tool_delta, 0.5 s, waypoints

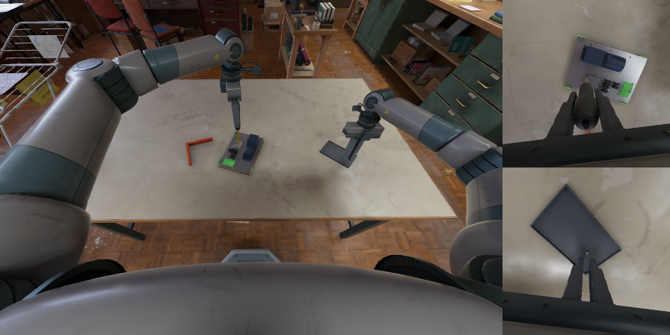R 438 611 457, -1 98 -21, 100 0 -3, 11. L -64 474 566, 0 100 -1, 12 -1 -99, 34. Base. Head -1 56. Camera 641, 0 84 55, 100 0 0

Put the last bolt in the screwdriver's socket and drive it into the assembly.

R500500502500500500500 L500500504501500500490 B500499500 E499500
